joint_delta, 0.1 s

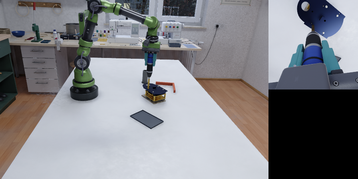R joints -3 11 -12 97 -22 86 -109, 388 -48 228, 0 1 -100, 96 -26 0, 34. Camera 222 -1189 571, 7 91 -41, 100 -5 4

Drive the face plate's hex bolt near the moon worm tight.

R500502500506504489505466
